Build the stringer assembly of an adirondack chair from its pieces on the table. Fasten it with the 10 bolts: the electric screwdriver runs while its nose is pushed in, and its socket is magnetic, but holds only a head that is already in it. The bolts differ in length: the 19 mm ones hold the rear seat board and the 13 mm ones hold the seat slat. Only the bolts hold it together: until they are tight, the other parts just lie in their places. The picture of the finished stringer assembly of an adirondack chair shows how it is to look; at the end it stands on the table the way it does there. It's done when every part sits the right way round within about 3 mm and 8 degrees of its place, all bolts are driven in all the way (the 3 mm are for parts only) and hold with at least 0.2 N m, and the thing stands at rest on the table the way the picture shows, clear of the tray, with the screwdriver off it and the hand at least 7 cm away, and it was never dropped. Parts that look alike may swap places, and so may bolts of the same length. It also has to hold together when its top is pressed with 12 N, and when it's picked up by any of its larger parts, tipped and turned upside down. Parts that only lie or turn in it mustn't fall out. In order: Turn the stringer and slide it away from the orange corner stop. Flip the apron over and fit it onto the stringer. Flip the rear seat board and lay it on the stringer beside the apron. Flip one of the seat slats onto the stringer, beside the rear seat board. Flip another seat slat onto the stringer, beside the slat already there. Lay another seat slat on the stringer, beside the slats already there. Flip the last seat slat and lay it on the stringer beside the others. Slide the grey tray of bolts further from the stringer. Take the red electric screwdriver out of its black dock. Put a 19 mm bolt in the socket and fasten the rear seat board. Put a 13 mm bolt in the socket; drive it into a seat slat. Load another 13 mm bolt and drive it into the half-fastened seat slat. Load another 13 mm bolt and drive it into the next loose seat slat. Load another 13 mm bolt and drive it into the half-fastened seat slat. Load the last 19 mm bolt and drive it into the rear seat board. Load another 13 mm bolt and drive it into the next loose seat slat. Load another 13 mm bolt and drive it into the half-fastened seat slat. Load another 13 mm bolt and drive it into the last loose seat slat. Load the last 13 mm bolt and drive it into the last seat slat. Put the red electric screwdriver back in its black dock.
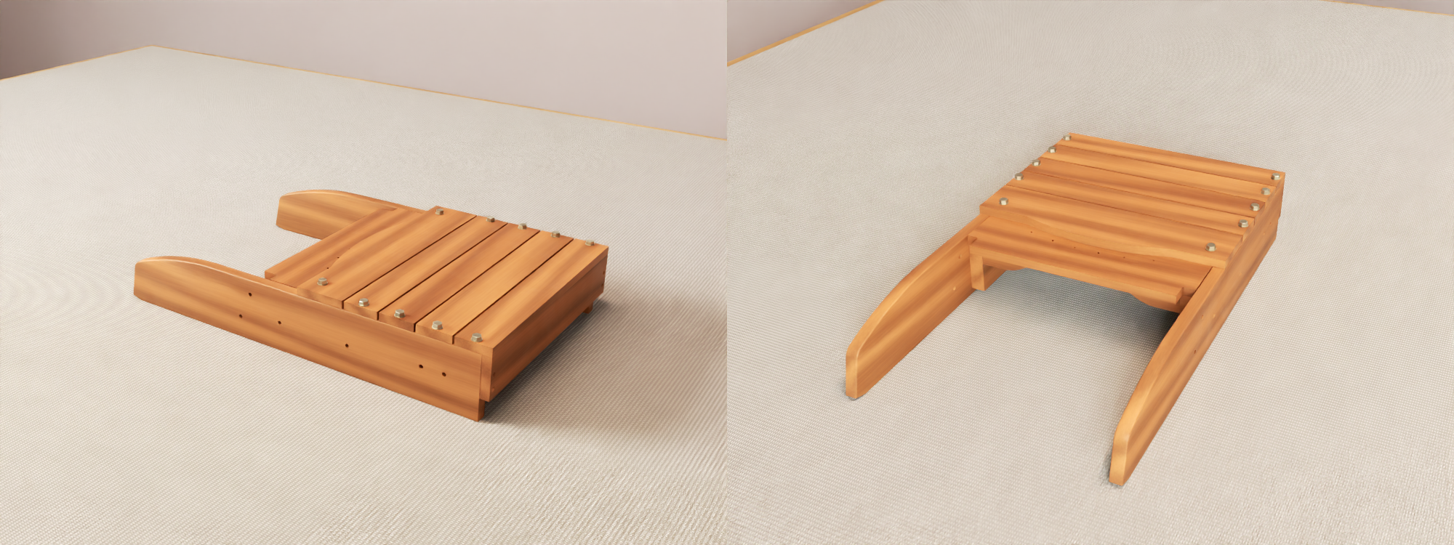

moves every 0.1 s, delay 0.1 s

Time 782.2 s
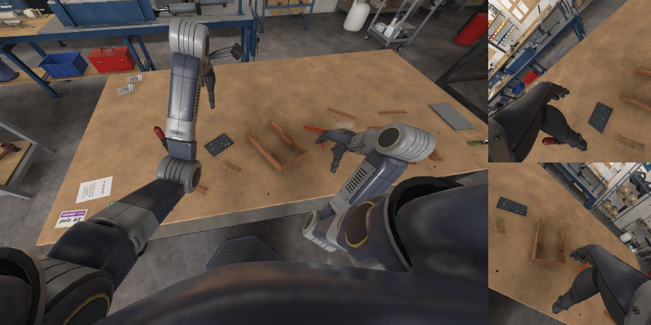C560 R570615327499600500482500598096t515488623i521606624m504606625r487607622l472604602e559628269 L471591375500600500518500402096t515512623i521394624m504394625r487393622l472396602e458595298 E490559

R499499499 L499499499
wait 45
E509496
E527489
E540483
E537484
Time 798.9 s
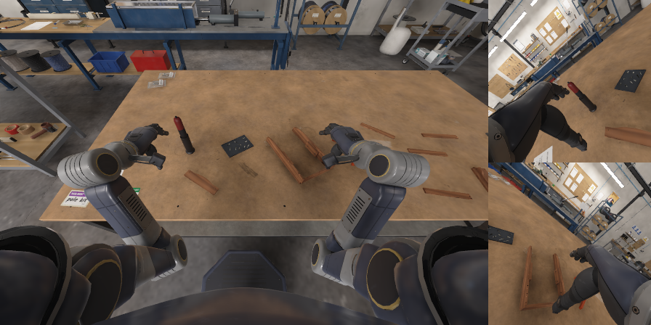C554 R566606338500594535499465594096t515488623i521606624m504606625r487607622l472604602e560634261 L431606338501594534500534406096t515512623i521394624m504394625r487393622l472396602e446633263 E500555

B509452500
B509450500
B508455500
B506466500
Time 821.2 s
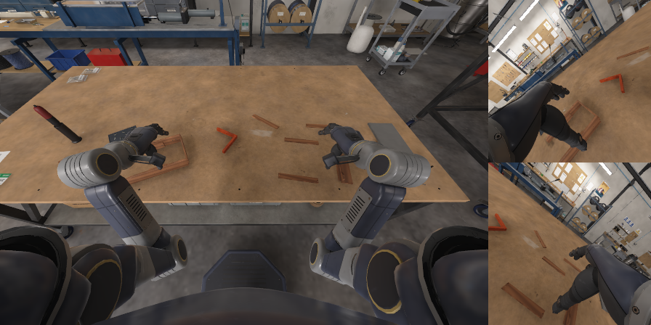C555 R568605332499594535499465594096t515488623i524606624m506606625r490540566l479539560e561633255 L433605332500594534501534406096t515512623i521394624m504394625r487393622l472396602e447632257 E500555

hold
hold
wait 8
Rt500502501i500496501m500498500
R503501500500503501500t500510501i500486501m500489500
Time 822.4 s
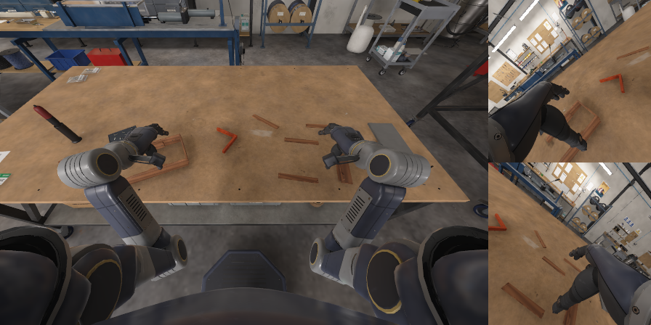C555 R565604339499594535500465594096t515488623i524606624m506606625r490540566l479539560e557632262 L430604339501594534500534406096t515512623i521394624m504394625r487393622l472396602e444632264 E500555

R506504500499507501500t500511501i500486501m500488500
R512509501498514502500t500513501i500489500m500488500
R518512503497520503500t500512500i500490500m500488500
R523514504496525505500t500512500i500489500m500488500
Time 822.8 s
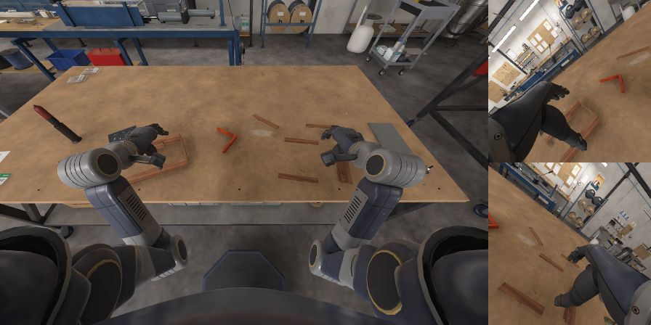C555 R568606339502594533511467594078t515499624i523591626m506594625r490540566l479539560e557632260 L430604339501594534500534406096t515512623i521394624m504394625r487393622l472396602e444632264 E500555

R526516505496528505500t500511500i500489500m500488500
R527517505496530505500t500511500i500489500m500488500
R527517505496530505500t500510500i500488500m500488500
R527517506496530504500t500509500i500493500m500488500
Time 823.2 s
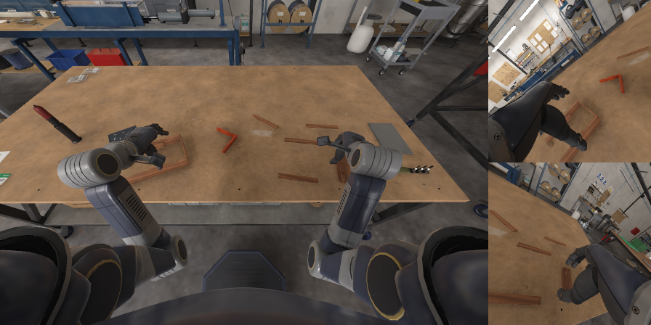C555 R580614341506597525551475583050t515513625i523578626m506579625r490540566l479539560e556632261 L430604339501594534500534406096t515512623i521394624m504394625r487393622l472396602e444632264 E500555

R527518505496530504500t500510500i500494500m500495500
R528518505496530505500t500503500m500496500
R528518505495530505500t500504500
R528517505495530505500t500504499i500497499m500496499
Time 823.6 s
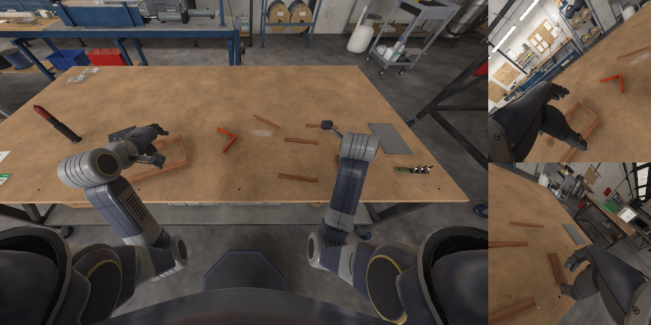C555 R592622344508598516584485553030t515524625i523569626m506569625r490540566l479539560e557630268 L430604339501594534500534406096t515512623i521394624m504394625r487393622l472396602e444632264 E500555

R528517505496529505500t501510497i500494498m500494498r500500497l500500498
R527518505496529505500t500501500i501500500m501500500r500501500l501500500
R527519504496528504500i500502501r500500501l500500501
R523523504497524503500i500503501m500503501l500500501
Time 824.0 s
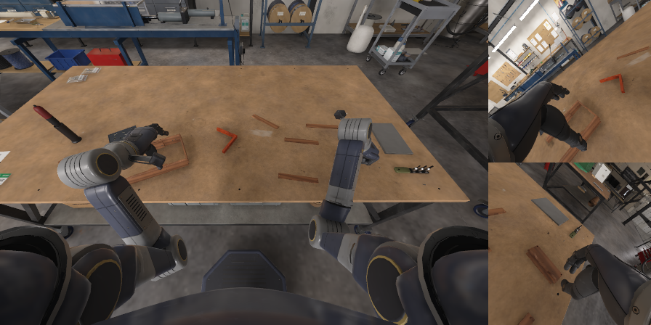C555 R604630346504600506599495511019t516530623i524564624m506564624r490540564l479539558e559626279 L430604339501594534500534406096t515512623i521394624m504394625r487393622l472396602e444632264 E500555

R517528503497518503500
R510532501498511502500
R504533499500506501500
R501528498
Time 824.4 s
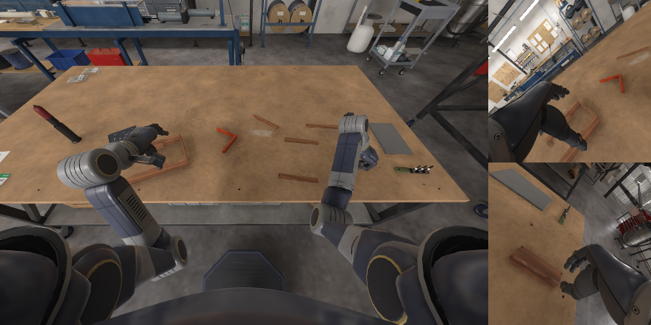C555 R615641344500600500598500483026t515526625i524567625m506567625r490540566l479539560e563621281 L433603336501594534499534406096t515512623i521394624m504394625r487393622l472396602e447630261 E500555

R500519499
R499509499
hold
hold
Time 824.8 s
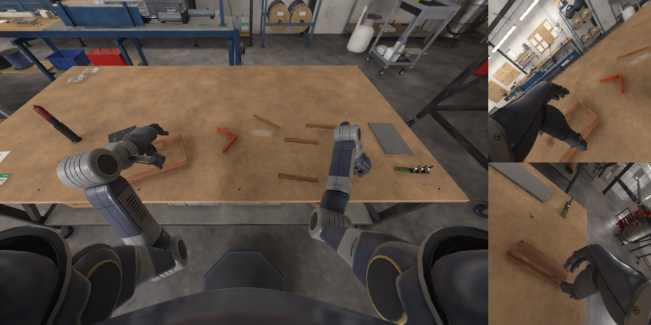C555 R615650344500600500598500480026t515526625i524567625m506567625r490540566l479539560e562623279 L433603336501594534499534406096t515512623i521394624m504394625r487393622l472396602e447630261 E500555

R500500499
R500500499
hold
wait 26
R500504499
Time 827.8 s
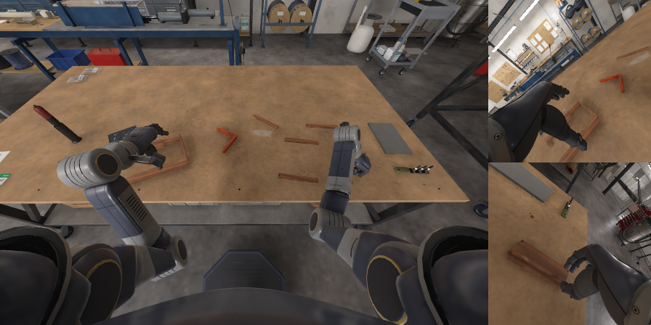C555 R615650344500600500598500481026t515526625i524567625m506567625r490540566l479539560e562623278 L433603336501594534499534406096t515512623i521394624m504394625r487393622l472396602e447630261 E500555

R500510498
R500516497
R501520497
R501519498
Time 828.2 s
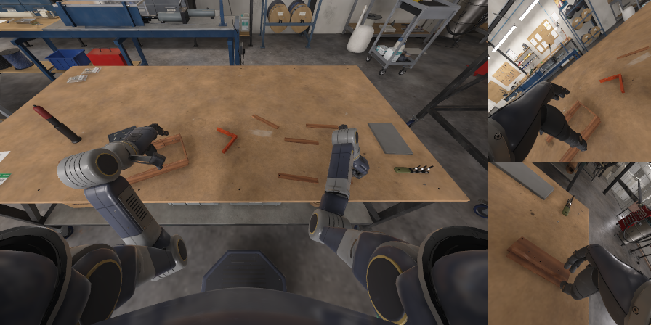C555 R612656347500600500598500481026t515526625i524567625m506567625r490540566l479539560e559625280 L430604339501594534500534406096t515512623i521394624m504394625r487393622l472396602e444632264 E500555

R500514499
R499508499
R499503499
R500501499
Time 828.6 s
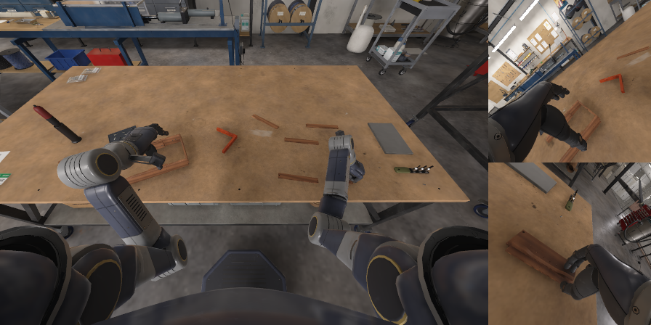C555 R615661343500600500598500480026t515526625i524567625m506567625r490540566l479539560e561625275 L433603336501594534499534406096t515512623i521394624m504394625r487393622l472396602e447630261 E500555

hold
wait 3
Rt500504500i500499500m500499500
Rt501513497i499495499m500495498r500500498l500500499
Rt502522493i499490497m500490496r500500497l501500497
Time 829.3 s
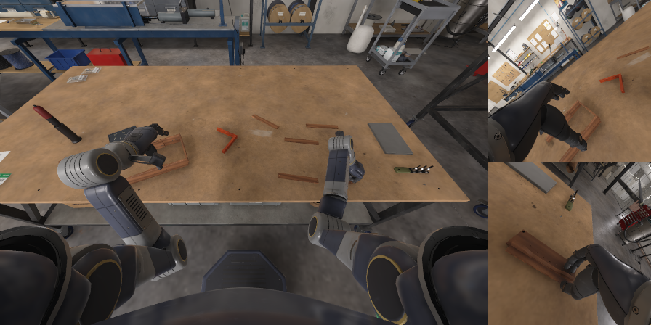C555 R613662347500600501598500481024t515528625i524567625m506567625r490540566l479539560e559626279 L430604339501594534500534406096t515512623i521394624m504394625r487393622l472396602e444632264 E500555

Rt503526490i498486496m500488495r500500497
Rt501515495i499492498m500493498r500500497l501501497
Rt501506498i500496500m500497500r500500497l501500497
Rt501513495i499493498m499494498r500500497
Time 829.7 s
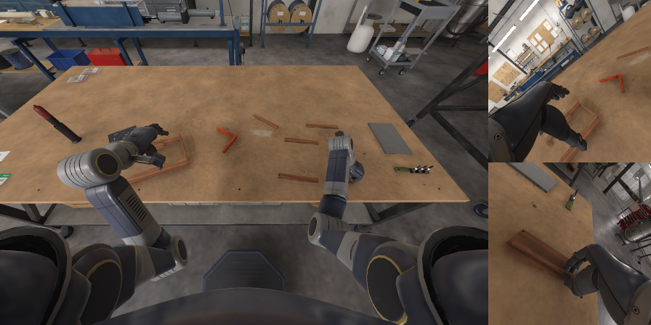C555 R612663347500600500598500481003t516542621i523559624m506560623r490540563l479540556e558626278 L430604339501594534500534406096t515512623i521394624m504394625r487393622l472396602e444632264 E500555

Rt502515493i499492497m499493497r500500497l500500498
Rt502518492i499490496m499490496r500500497l500500498
Rl500500498
Ri499490497r500501498l500501498
Rt502518492
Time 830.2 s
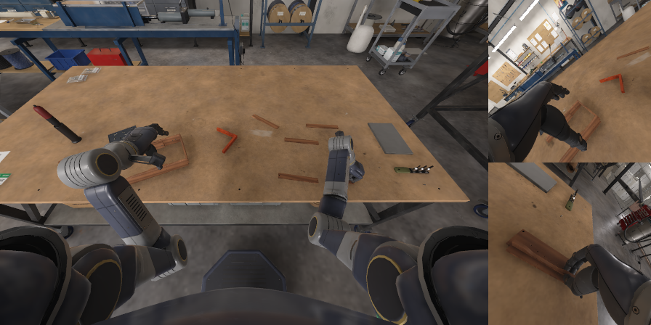C555 R613663347500600500598500481002t516542621i523558624m505559623r491540558l479539553e558626278 L430604339501594534500534406096t515512623i521394624m504394625r487393622l472396602e444632264 E500555

Ri498489497
Ri498489496m500490496r499501499l500501499
Rt502519491m500489496
Rl500501499
Rr500501499
hold
Rr500502499
Re495499502
R499498499
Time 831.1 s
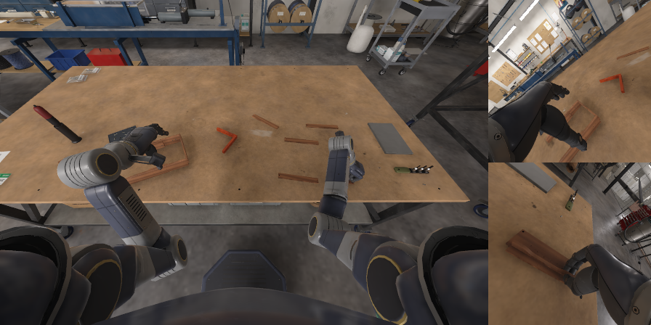C555 R616661343500600500598500481002t516542622i523558624m506559624r490543556l478542551e561625275 L433603336501594534499534406096t515512623i521394624m504394625r487393622l472396602e447630261 E500555

R499496499
R500492499
R500487499
R500481499
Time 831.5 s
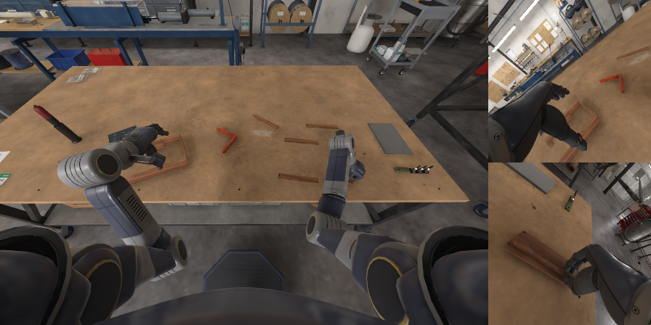C555 R615659343500600500598500481001t516542622i523558624m506558624r490543556l478542551e560625276 L433603336501594534499534406096t515512623i521394624m504394625r487393622l472396602e447630261 E500555

R500478499
R500476499
R500478499
R500484499
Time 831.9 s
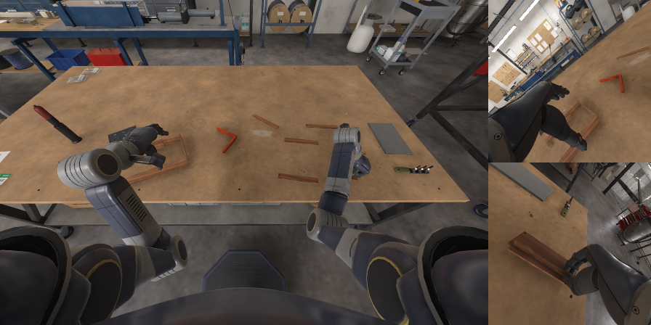C555 R615650343500600501598500481001t516542622i523558624m506558624r490543556l478542551e560624278 L433603336501594534499534406096t515512623i521394624m504394625r487393622l472396602e447630261 E500555

R500491499
hold
R500498499
hold
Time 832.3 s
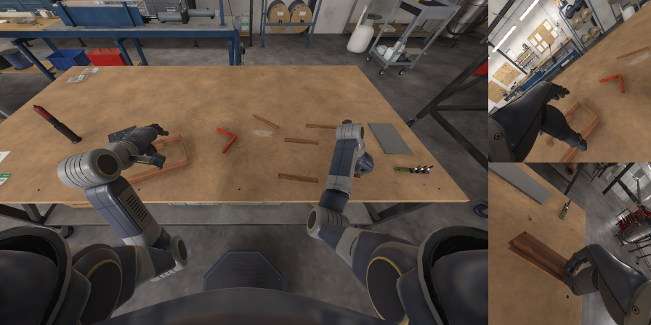C555 R615647343500600500598500481001t516542622i523558624m506558624r490543556l478542551e561623279 L433603336501594534499534406096t515512623i521394624m504394625r487393622l472396602e447630261 E500555

hold
hold
R499499499500499500500
R496495499500496499500
R492491498501492498500
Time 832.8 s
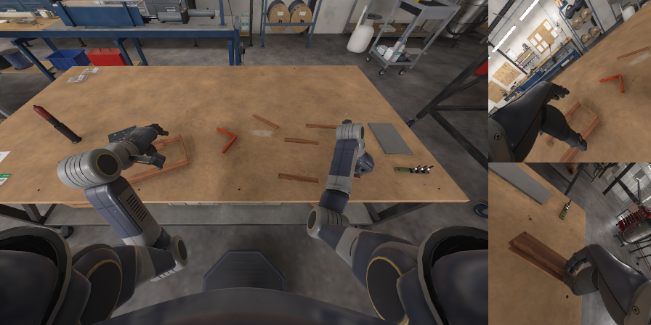C555 R615646343500600500598500482001t516542622i523558624m506558624r490543556l478542551e561623279 L433603336501594534499534406096t515512623i521394624m504394625r487393622l472396602e447630261 E500555

R485484496503485497500
R478478495504478496500
R473472494504473495500
R471469494504470495500
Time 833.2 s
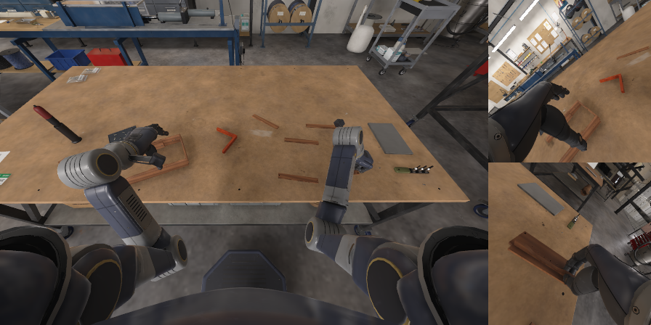C555 R608639342505600505600495508001t516542622i523558624m506558624r490543556l478542551e559626272 L433603336501594534499534406096t515512623i521394624m504394625r487393622l472396602e447630261 E500555

R470468494505468495500
R470467494505468495500
R470467493504469495500
R471468493504469495500
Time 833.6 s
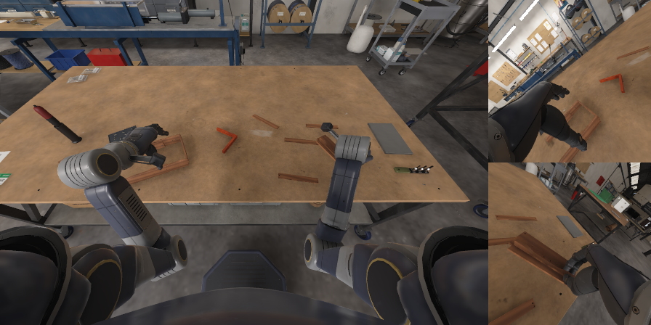C555 R592626343508598515584485553001t516542622i523558624m506558624r490543556l478542551e554631265 L430604339501594534500534406096t515512623i521394624m504394625r487393622l472396602e444632264 E500555

R471469493505468495500
R471468493505468495500
R472468493505469495500
R472468494505469495500
